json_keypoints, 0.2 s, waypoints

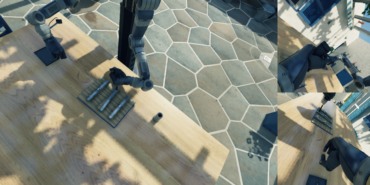R 432 -116 94, 0 0 -100, 14 99 0, 2, tips 18 35 107, 19 59 108, 6 44 74, -10 40 66, -21 39 60. L 329 218 205, -9 -99 7, -99 8 -14, 0, tips 36 -63 103, 20 -35 72, 6 -33 71, -9 -29 67, -21 -28 66. Base. Camera 662 555 907, -42 -15 -89, -63 76 17
{"right": {"points": [432.4, -116.7, 214.0, 430.9, -127.3, 94.0, 433.9, -105.5, 94.0], "thumb": [17.5, 34.5, 106.6], "index": [18.7, 59.3, 107.5], "middle": [6.0, 43.7, 74.3], "ring": [-9.7, 40.1, 65.9], "little": [-21.4, 39.3, 59.9]}, "left": {"points": [340.0, 337.0, 196.0, 319.5, 218.6, 203.2, 339.2, 217.0, 205.9], "thumb": [35.7, -62.5, 102.9], "index": [19.5, -35.0, 71.6], "middle": [5.6, -33.5, 71.1], "ring": [-8.8, -29.2, 67.2], "little": [-21.1, -28.3, 65.7]}, "base": [0.0, 0.0, 0.000]}

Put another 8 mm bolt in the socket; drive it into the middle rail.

{"right": {"points": [432.4, -116.9, 213.8, 430.9, -127.1, 93.8, 433.9, -105.9, 93.9], "thumb": [17.5, 34.6, 106.6], "index": [18.7, 59.2, 107.4], "middle": [6.0, 43.8, 74.5], "ring": [-9.7, 40.6, 65.7], "little": [-21.0, 39.2, 59.3]}, "left": {"points": [340.9, 335.6, 194.3, 320.3, 217.2, 200.7, 340.0, 215.6, 203.4], "thumb": [33.7, -65.7, 101.1], "index": [21.5, -44.0, 56.5], "middle": [5.5, -43.5, 58.1], "ring": [-9.8, -40.3, 51.4], "little": [-22.0, -40.5, 44.3]}}
